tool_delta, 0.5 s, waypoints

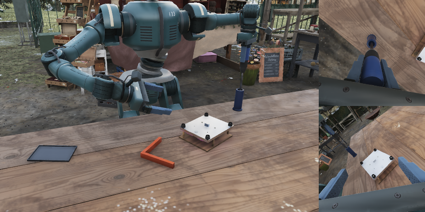R 15 348 835, 89 31 32, 22 32 -92, 110. L 398 296 1211, 0 100 -1, -63 0 -77, 34. Base. Camera 557, 0 41 91, 100 0 0

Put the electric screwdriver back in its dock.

R500500500 L499499565500500500466
